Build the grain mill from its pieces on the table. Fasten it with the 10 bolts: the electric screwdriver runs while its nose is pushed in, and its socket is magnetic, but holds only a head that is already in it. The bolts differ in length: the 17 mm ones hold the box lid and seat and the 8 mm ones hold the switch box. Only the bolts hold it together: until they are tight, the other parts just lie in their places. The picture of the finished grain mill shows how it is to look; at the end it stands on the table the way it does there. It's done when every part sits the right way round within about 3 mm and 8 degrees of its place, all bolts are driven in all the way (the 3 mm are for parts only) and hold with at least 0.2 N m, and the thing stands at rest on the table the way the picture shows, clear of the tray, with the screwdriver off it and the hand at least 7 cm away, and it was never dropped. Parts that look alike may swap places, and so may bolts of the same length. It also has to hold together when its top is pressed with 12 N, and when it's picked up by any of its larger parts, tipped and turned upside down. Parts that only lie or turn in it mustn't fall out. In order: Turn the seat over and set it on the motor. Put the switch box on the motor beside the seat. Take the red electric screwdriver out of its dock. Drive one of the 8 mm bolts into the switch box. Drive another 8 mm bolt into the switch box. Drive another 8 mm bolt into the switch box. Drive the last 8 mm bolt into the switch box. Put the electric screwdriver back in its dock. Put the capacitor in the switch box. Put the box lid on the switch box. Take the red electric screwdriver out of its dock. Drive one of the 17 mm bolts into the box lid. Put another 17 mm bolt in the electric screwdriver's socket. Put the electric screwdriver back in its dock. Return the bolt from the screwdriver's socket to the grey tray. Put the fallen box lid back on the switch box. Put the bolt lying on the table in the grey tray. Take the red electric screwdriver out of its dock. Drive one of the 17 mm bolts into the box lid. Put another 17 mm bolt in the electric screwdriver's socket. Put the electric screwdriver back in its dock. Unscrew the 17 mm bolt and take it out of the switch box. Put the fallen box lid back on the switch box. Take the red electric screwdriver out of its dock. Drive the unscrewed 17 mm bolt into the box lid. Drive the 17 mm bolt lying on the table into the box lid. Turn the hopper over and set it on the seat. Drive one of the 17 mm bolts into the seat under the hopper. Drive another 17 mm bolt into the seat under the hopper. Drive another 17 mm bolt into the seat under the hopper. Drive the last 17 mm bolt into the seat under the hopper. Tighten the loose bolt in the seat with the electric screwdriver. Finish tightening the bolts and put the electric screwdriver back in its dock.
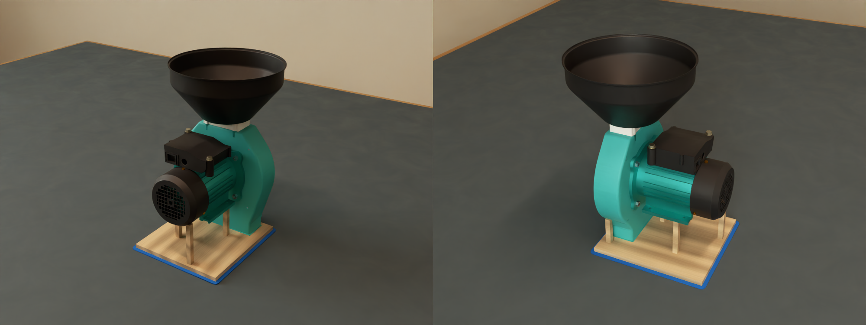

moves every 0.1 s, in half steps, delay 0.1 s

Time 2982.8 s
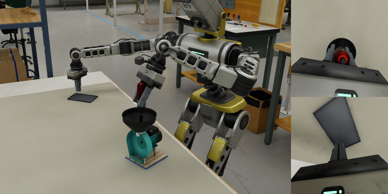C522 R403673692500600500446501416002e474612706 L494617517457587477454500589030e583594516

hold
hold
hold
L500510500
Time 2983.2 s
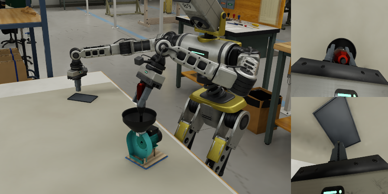C522 R403673692500600500446501416002e474612706 L494617517457587478454500589030e583594516

hold
hold
hold
hold
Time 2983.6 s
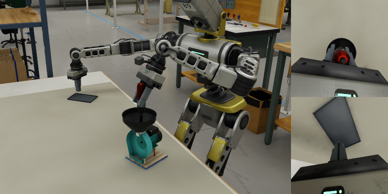C522 R403673692500600500446501416002e474612706 L494617517457587477454501589030e583594516

hold
hold
hold
hold
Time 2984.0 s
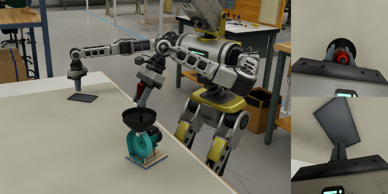C522 R403673692500600500446501416002e474612706 L494617517457587477454500589030e583594516

hold
hold
hold
hold
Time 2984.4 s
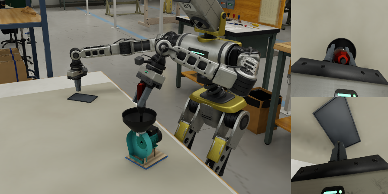C522 R403673692500600500446501416002e474612706 L494617517457587477454500589030e583594516

hold
hold
hold
hold
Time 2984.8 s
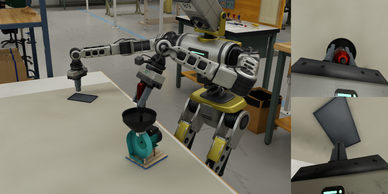C522 R403673692500600500446501416002e474612706 L494617517457587477454500589030e583594516

hold
hold
hold
hold
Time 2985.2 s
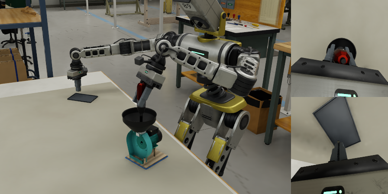C522 R403673692500600500446501416002e474612706 L494617517457587477454500589030e583594516

hold
hold
hold
hold
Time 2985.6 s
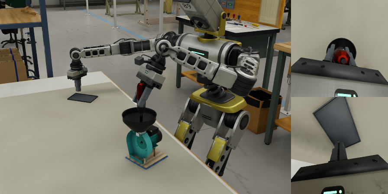C522 R403673692500600500446501416002e474612706 L494617517457587477454500589030e583594516

hold
hold
hold
hold
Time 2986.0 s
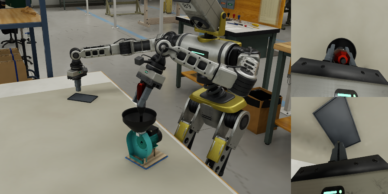C522 R403673692500600500446501416002e474612706 L494617517457587477454500589030e583594516

hold
hold
hold
hold
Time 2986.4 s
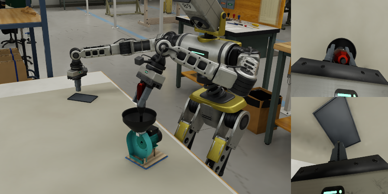C522 R403673692500600500446501416002e474612706 L494617517457587477454500589030e584594516

hold
hold
hold
hold
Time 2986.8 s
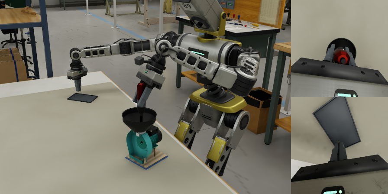C522 R403673692500600500446501416002e474612706 L494617517457587477454500589030e584594516

hold
hold
hold
hold
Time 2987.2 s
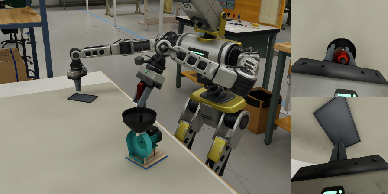C522 R403673692500600500446501416002e474612706 L494617517457587477454500589030e584594516

hold
hold
L500512500
hold
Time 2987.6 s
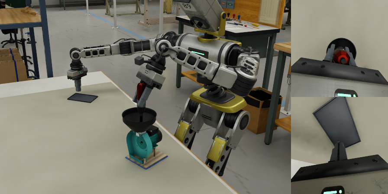C522 R403673692500600500446501416002e474612706 L494617517457587477454500589030e584594516

L498512498
hold
hold
hold
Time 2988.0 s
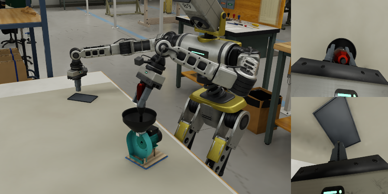C522 R403673692500600500446501416002e474612706 L494617517457587477453500589030e583594516

hold
hold
hold
hold
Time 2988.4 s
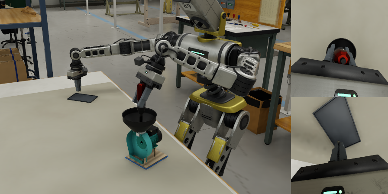C522 R403673692500600500446501416002e474612706 L494617517457587477454500589030e583594516

hold
hold
hold
hold
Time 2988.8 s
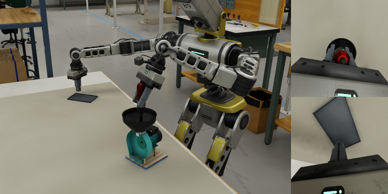C522 R403673692500600500446501416002e474612706 L494617517457587477454501589030e583594516

hold
hold
hold
hold
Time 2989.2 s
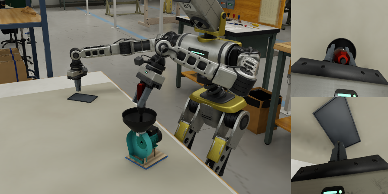C522 R403673692500600500446501416002e474612706 L494617517457587477454501589030e583594516

hold
hold
hold
hold
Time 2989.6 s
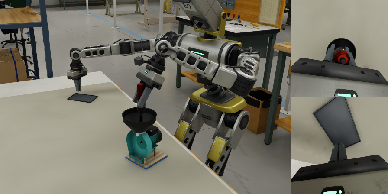C522 R403673692500600500446501416002e474612706 L494617517457587477454500589030e583594516

hold
hold
hold
hold
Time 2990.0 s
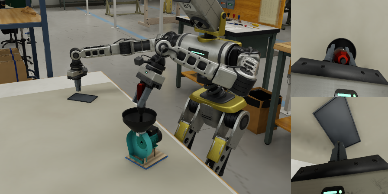C522 R403673692500600500446501416002e474612706 L494617517457587477454500589030e583594516

hold
hold
hold
hold
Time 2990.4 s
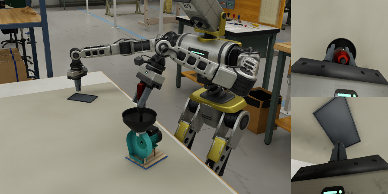C522 R403673692500600500446501416002e474612706 L494617517457587477454500589030e583594516

hold
hold
hold
hold
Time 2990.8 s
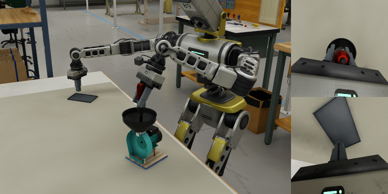C522 R403673692500600500446501416002e474612706 L494617517457587477454500589030e583594516

hold
hold
hold
hold
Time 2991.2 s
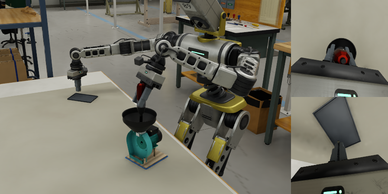C522 R403673692500600500446501416002e474612706 L494617517457587477454500589030e583594516

hold
hold
hold
hold
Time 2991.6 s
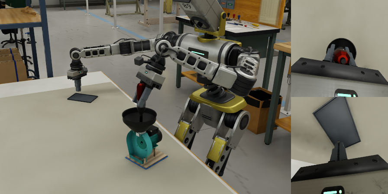C522 R403673692500600500446501416002e474612706 L494617517457587477454500589030e583594516

hold
hold
hold
hold
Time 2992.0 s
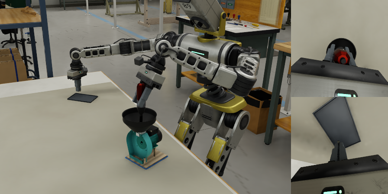C522 R403673692500600500446501416002e474612706 L494617517457587477454500589030e583594516

hold
hold
hold
hold
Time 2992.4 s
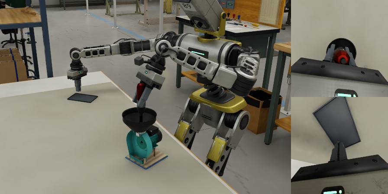C522 R403673692500600500446501416002e474612706 L494617517457587477454500589030e583594516

hold
hold
hold
hold
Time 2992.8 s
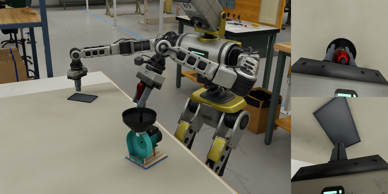C522 R403673692500600500446501416002e474612706 L494617517457587477454500589030e583594516

hold
hold
hold
hold
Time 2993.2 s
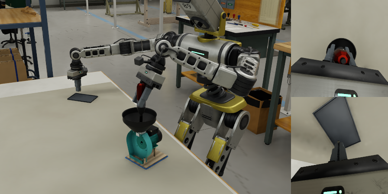C522 R403673692500600500446501416002e474612706 L494617517457587477454500589030e583594516

hold
hold
hold
hold
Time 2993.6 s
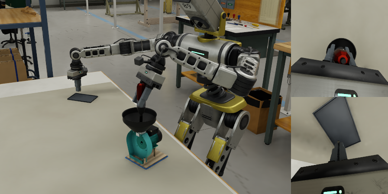C522 R403673692500600500446501416002e474612706 L494617517457587477454500589030e583594516

hold
hold
hold
hold
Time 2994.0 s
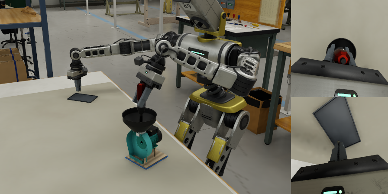C522 R403673692500600500446501416002e474612706 L494617517457587477454500589030e583594516

hold
hold
hold
hold
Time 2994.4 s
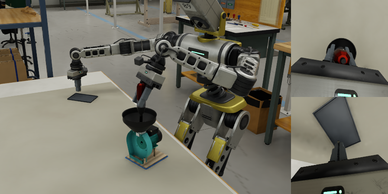C522 R403673692500600500446501416002e474612706 L494617517457587477454500589030e583594516

hold
hold
hold
hold
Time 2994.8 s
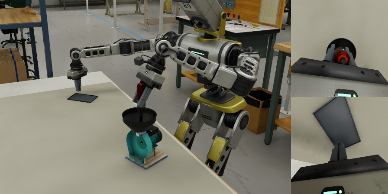C522 R403673692500600500446501416002e474612706 L494617517457587477454500589030e583594516

hold
hold
hold
hold
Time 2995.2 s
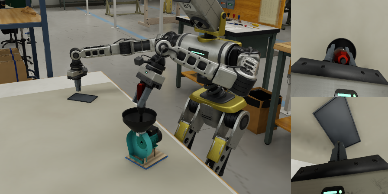C522 R403673692500600500446501416002e474612706 L494617517457587477454500589030e583594516

hold
hold
hold
hold
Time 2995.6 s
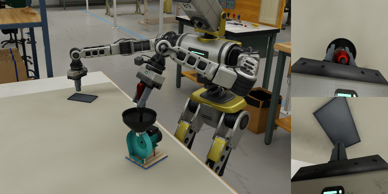C522 R403673692500600500446501416002e474612706 L494617517457587477454500589030e583594516

hold
hold
hold
hold
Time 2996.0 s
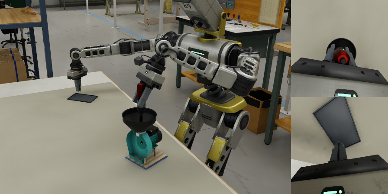C522 R403673692500600500446501416002e474612706 L494617517457587477454500589030e583594516

hold
hold
hold
hold
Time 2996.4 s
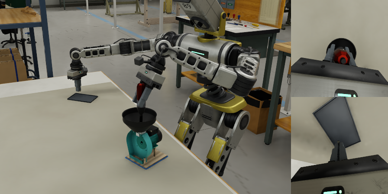C522 R403673692500600500446501416002e474612706 L494617517457587477454500589030e583594516

hold
R503498492498502498500 L500510500
R510496481496502496500 L500506500
R520494461491502495500 L500498500
